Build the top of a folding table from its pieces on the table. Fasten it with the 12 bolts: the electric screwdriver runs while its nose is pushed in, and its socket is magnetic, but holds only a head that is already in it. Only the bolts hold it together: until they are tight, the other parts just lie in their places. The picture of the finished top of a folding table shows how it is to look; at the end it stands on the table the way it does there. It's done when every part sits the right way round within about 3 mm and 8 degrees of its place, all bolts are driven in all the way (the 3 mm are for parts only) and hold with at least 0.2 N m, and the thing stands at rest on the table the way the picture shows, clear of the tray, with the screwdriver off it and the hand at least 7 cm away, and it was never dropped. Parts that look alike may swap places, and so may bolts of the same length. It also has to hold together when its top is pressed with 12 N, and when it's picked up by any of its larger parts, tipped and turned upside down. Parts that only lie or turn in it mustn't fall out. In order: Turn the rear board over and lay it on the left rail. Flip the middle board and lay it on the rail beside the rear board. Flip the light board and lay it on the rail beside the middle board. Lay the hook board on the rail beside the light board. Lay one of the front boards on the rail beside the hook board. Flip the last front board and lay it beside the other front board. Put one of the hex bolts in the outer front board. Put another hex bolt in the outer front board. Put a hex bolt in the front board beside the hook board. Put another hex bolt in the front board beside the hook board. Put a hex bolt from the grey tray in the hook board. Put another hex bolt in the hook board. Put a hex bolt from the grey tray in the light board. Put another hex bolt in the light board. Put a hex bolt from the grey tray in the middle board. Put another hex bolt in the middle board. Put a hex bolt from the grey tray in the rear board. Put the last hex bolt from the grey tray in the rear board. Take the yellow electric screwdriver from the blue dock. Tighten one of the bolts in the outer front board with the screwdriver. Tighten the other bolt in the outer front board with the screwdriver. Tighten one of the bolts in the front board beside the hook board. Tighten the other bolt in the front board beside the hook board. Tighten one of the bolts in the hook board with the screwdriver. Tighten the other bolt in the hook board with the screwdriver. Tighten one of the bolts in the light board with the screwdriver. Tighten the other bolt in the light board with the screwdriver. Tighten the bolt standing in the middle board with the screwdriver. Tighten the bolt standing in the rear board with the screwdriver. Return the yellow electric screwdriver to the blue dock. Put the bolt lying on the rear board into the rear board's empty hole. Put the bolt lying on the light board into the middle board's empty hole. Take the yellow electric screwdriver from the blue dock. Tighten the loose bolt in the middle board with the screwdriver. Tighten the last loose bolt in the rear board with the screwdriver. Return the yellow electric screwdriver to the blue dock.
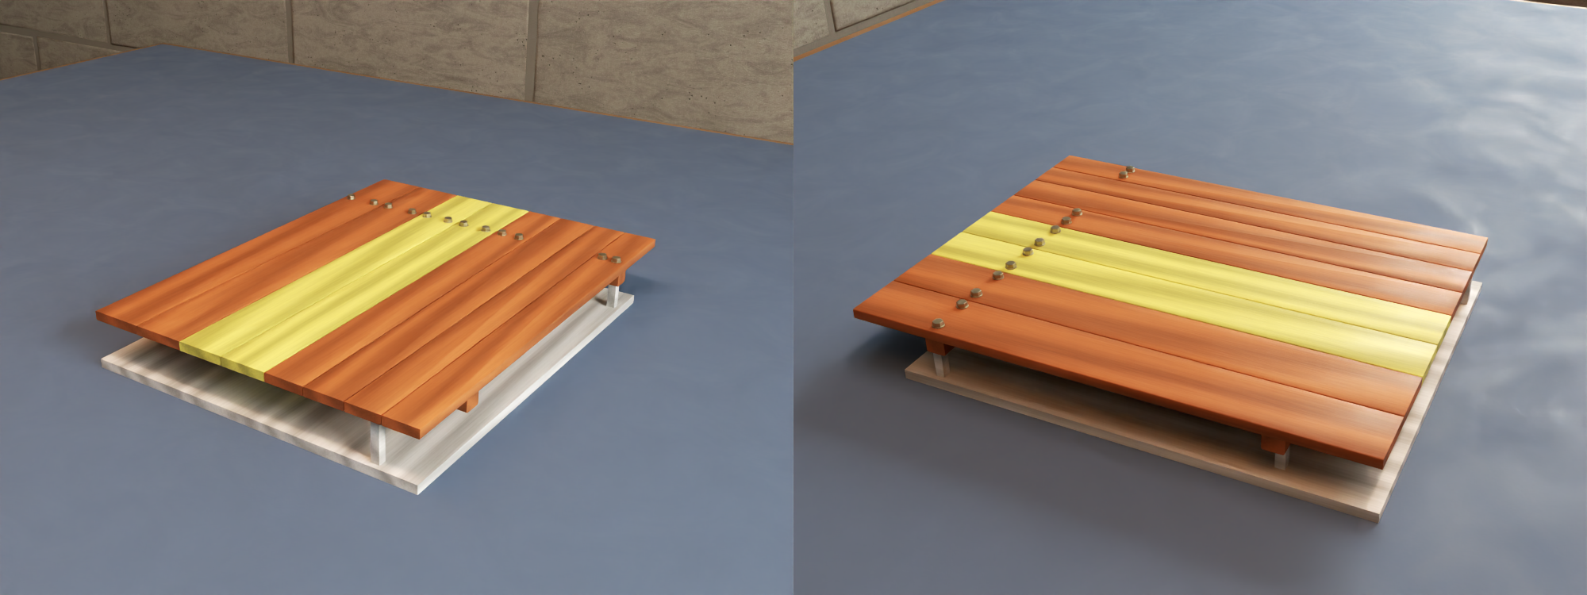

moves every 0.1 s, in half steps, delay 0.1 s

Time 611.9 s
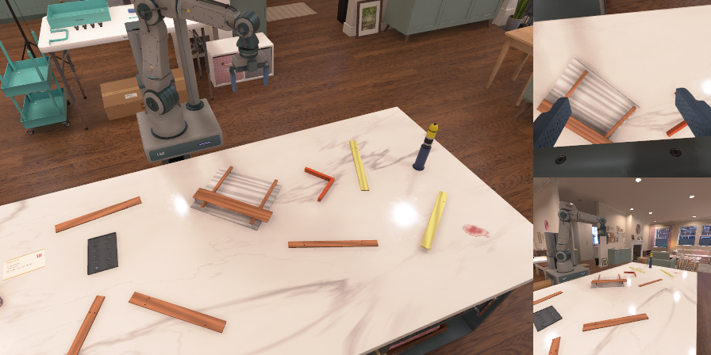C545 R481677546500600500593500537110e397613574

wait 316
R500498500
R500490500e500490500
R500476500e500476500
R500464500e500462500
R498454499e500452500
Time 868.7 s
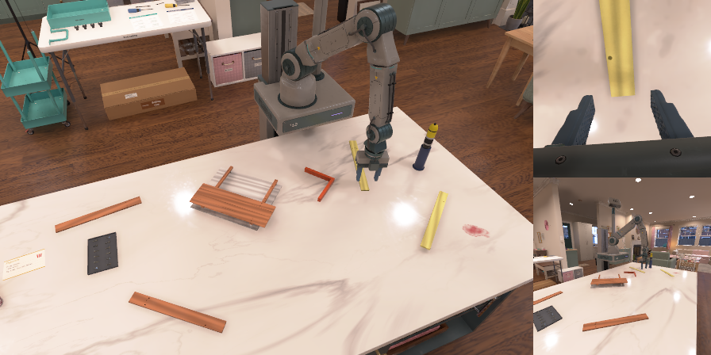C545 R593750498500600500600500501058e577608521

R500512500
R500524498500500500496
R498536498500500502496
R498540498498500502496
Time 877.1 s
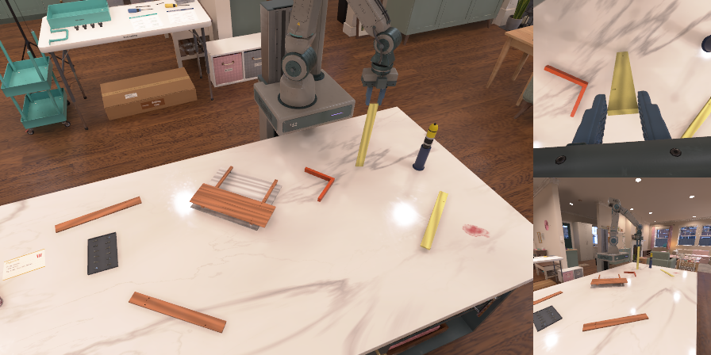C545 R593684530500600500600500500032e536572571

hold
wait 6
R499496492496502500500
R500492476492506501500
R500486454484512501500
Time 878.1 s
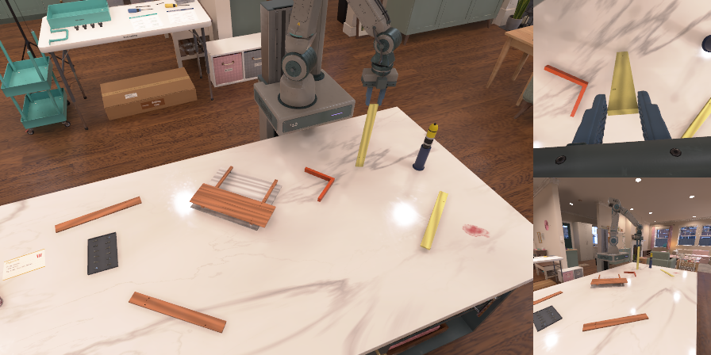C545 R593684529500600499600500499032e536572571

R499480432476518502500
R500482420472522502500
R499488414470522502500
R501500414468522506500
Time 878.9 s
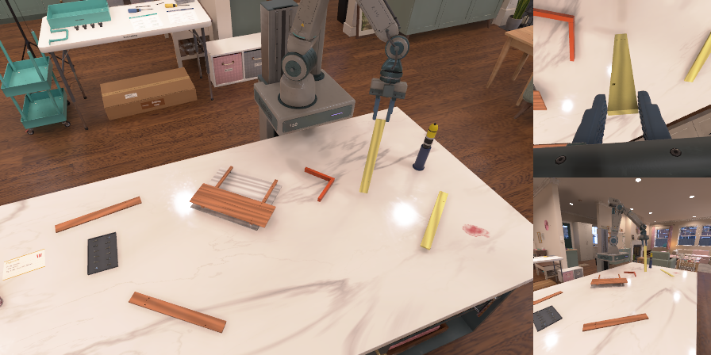C545 R593683499489593465596501471032e546574565

R521530506481514508500
R532528554
R538526577
R539526585504500498500
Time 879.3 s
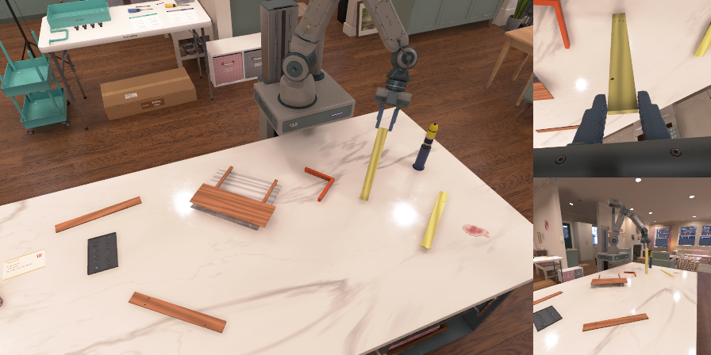C545 R596689498480587454592501461032e557577563

R537528589508502497500
R539532589510500495500
R539536587512500495500
R539542585512500495500
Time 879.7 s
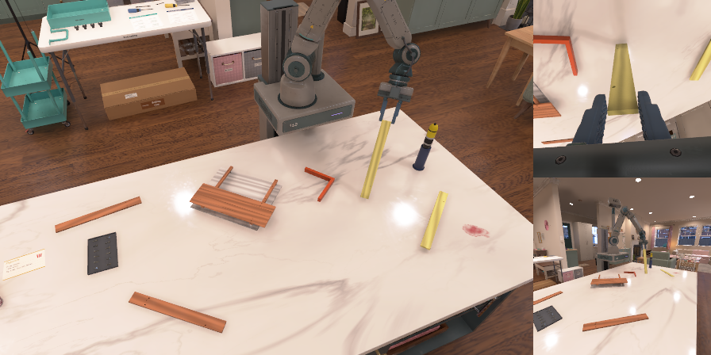C545 R605694516482588457592500461032e561578567

R537548583514500495500
R534556580514500495500
R532560578513500493500
R530566574515500493500
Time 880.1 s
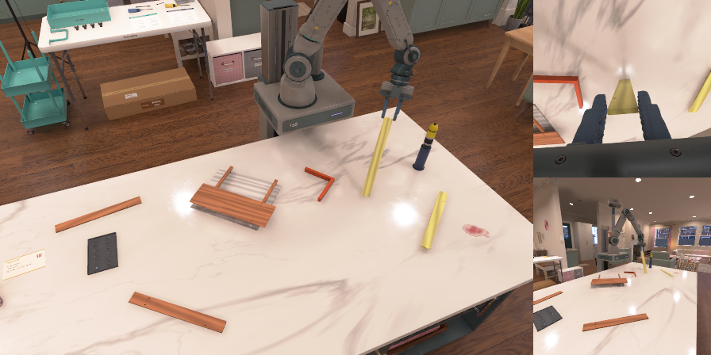C545 R612704533485592465592501461032e568581569

R527570568515500493500
R525576560517500493500
R524580556517500493500
R522584548517500493500
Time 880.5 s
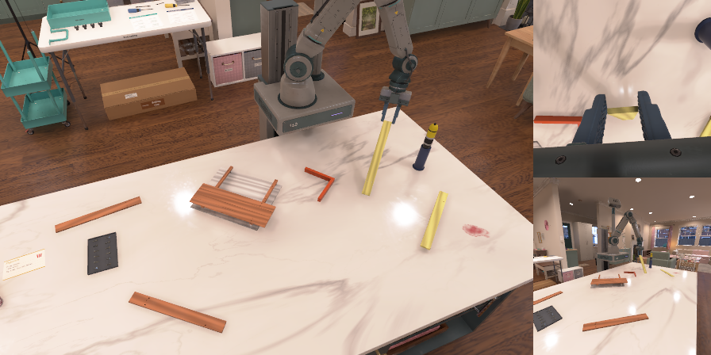C545 R618719548489596475592500461032e579587570

R519588541515500493500
R515590533515500493500
R512592529515500493500
R508584523513500493500
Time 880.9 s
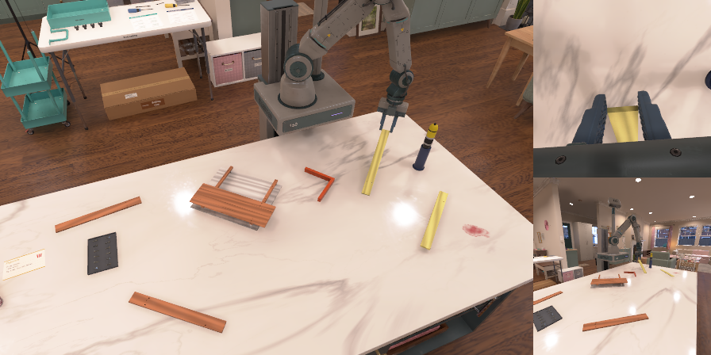C545 R622737557493599486592501460032e593598568

R507568515511500493500
R505550510510500495500
R502538506506500498500
R500532504504500498500
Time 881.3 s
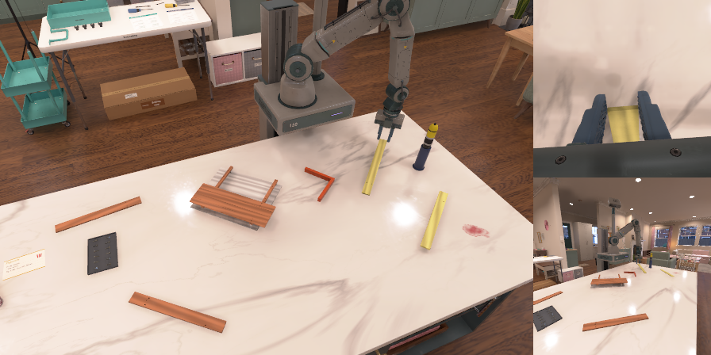C545 R624752561497600495592500460032e602609565

R500530504504500498500
R502528502506500498500
R502528502506500498500
R500522502
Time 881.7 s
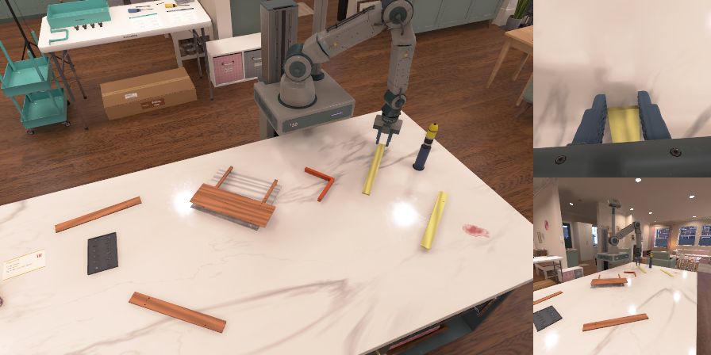C545 R624759562499600498592500460032e606614562

hold
R500502502
hold
hold
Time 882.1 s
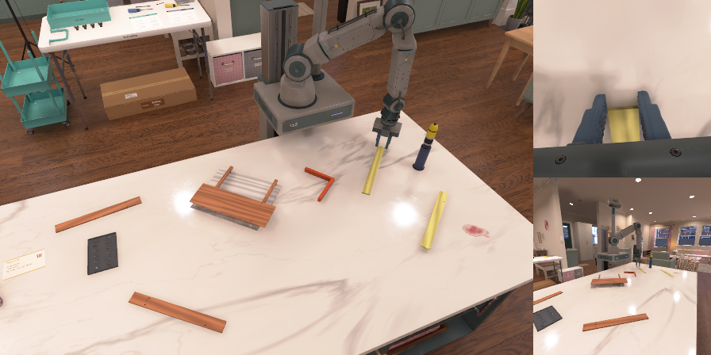C545 R624762562500600500592500460032e607617562

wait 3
R500500500500500500515
R500500500500500500508
hold
hold
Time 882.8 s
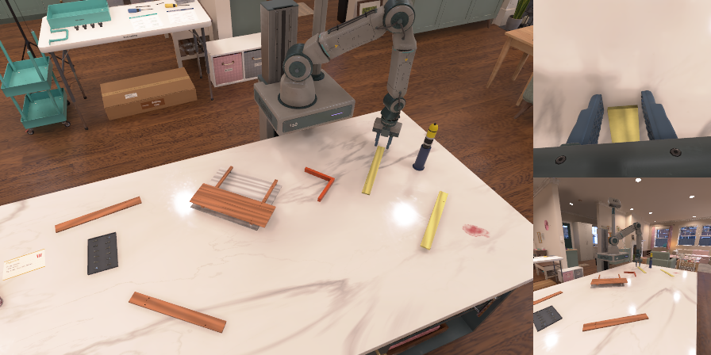C545 R624762562500600500592500460040e607617562

R498490500500500500506
R498476500
R493468485500500500506
R485468459
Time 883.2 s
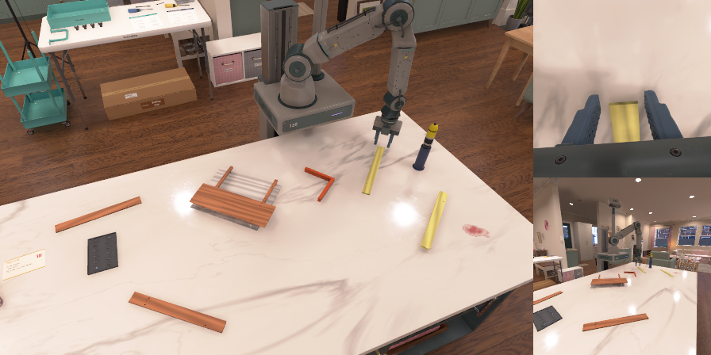C545 R624759562500600500592500461052e606615562

R475478434
R465490414
R461496405
R458496403
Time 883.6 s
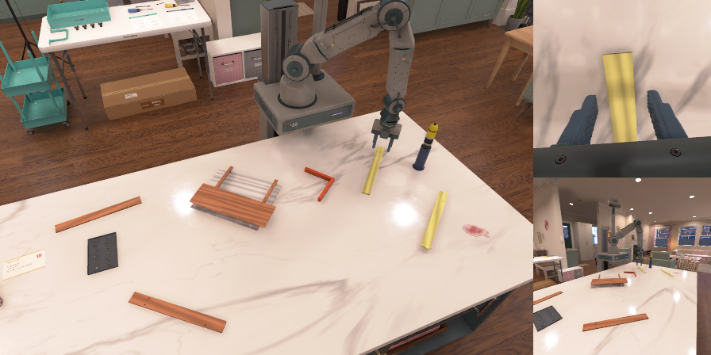C545 R619755547500600500592500460052e600611551

R457496405
R457498405
R457498407
R459498411e444502424
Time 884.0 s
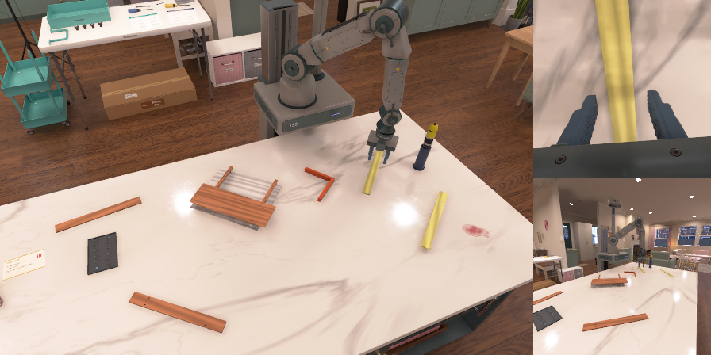C545 R610754527500600500592500461052e592610535

R466498426
R476500446
R486500469
hold
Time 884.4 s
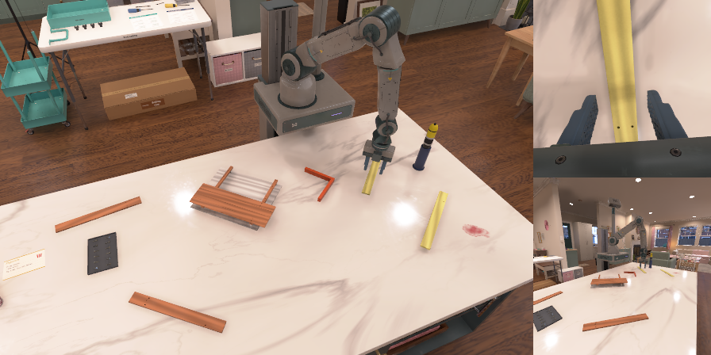C545 R603754513500600500592500460052e582611522

hold
hold
hold
hold
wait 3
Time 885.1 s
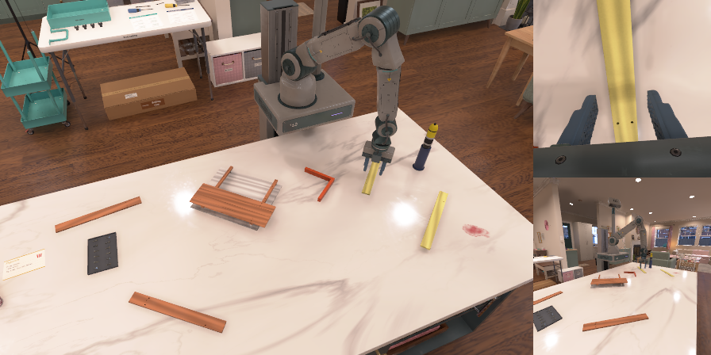C545 R603754513500600500592500460052e581611521

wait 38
R500500500500500500497
R498510496500500500496
R498520494
R498526494500500500497
R498524496
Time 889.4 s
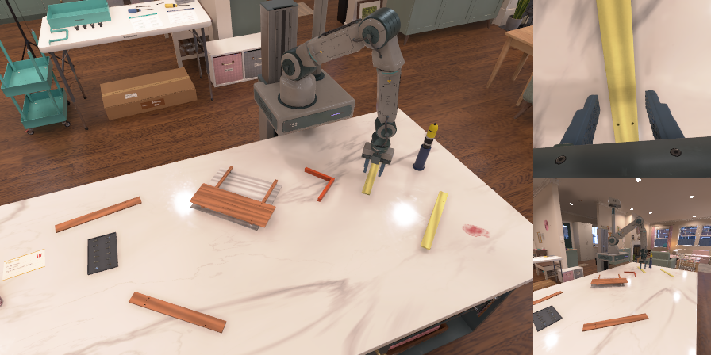C545 R603756512499600500592500460048e582613520

R498522498500500502497
R500518498
R500512500
R500504500
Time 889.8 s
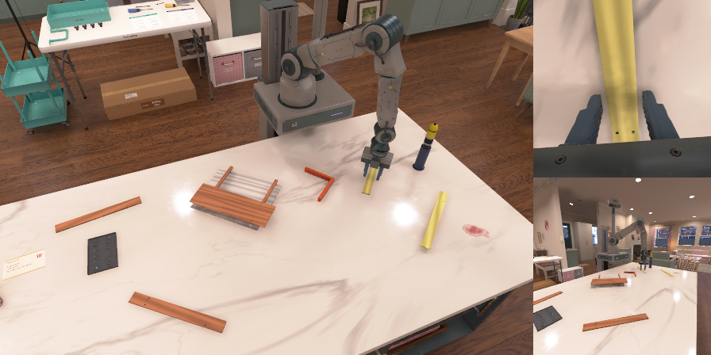C545 R602761512499600500592501461042e585617519

hold
hold
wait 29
R500500500500500500496
hold
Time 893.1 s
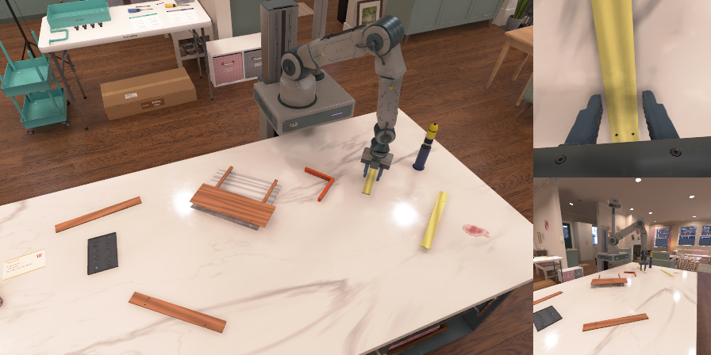C545 R602761512499600500592501460042e585617519

R500500500500500500496
hold
R500500500500500500496
hold
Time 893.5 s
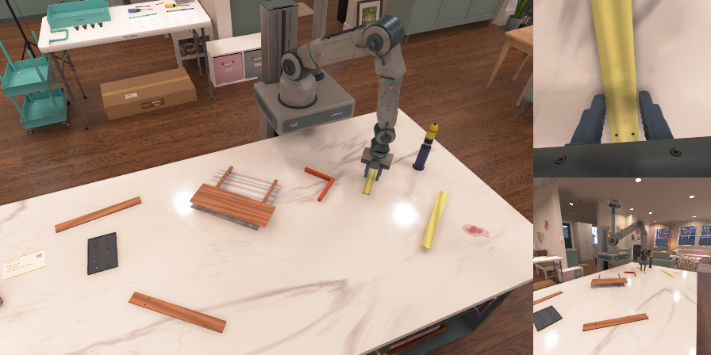C545 R603762512499600500592501460035e585617519

R500500500500500498496
hold
R500500500500500500496
R500500500500500500505
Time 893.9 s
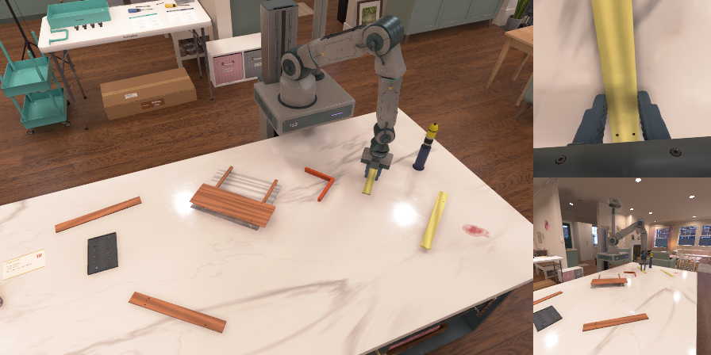C545 R603761512499600500592500460032e585617519

hold
hold
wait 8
R498492498
R498478498
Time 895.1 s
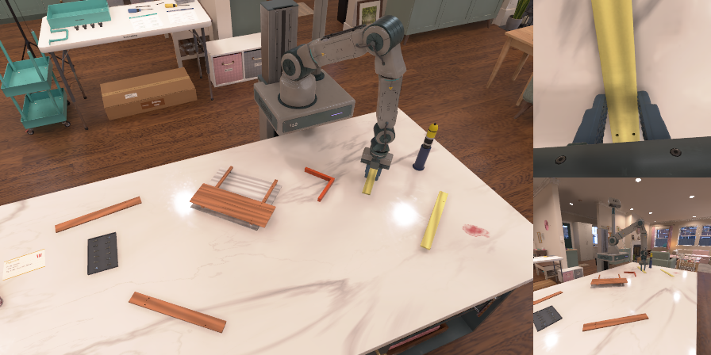C545 R603761512499600500592501461031e585617519

R498458498500498500500
R496438498
R478434496500490502500
R451446488500482502500
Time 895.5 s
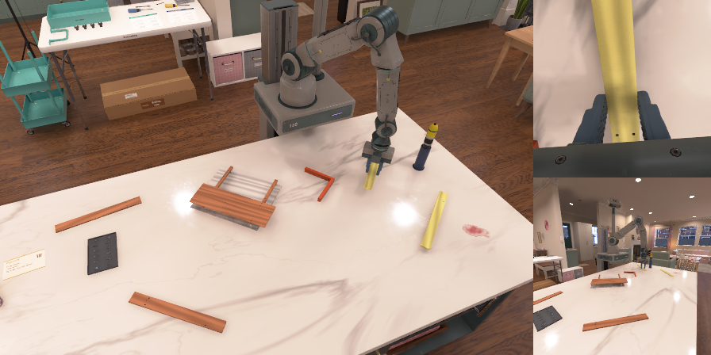C545 R602752511499600499592500462031e580610520

R426468480502474504500
R414486475502468504500e434482473
R410496475500466502500
R410498477500466502500
